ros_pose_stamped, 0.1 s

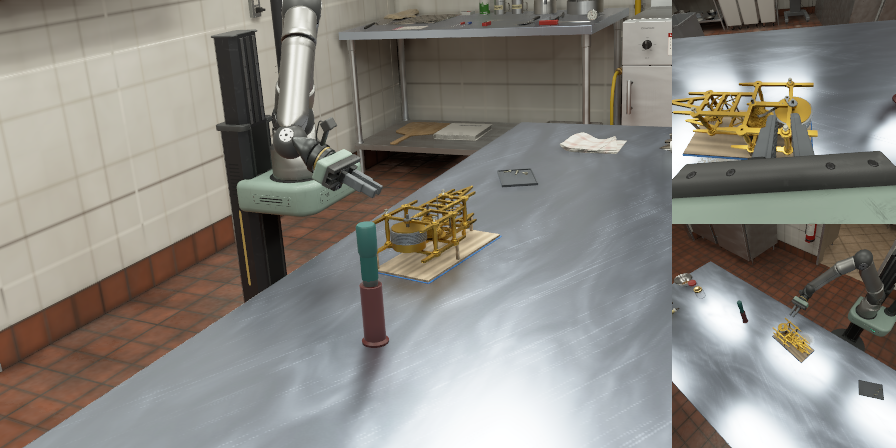R 498 -391 926, 90 -2 -43, -1 -100 2, 15. Base. Camera 1361 -1894 1443, -51 80 -32, 85 51 -9
pose: {position: {x: 0.4982, y: -0.3913, z: 0.9264}, orientation: {x: 0.845, y: 0.000, z: 0.535, w: 0.009}}
gripper: {position: 0.0153}
base: {forward: 0.0000, left: 0.0000, turn_left: 0.000}

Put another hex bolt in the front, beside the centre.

pose: {position: {x: 0.4972, y: -0.3915, z: 0.9314}, orientation: {x: 0.845, y: 0.000, z: 0.535, w: 0.009}}
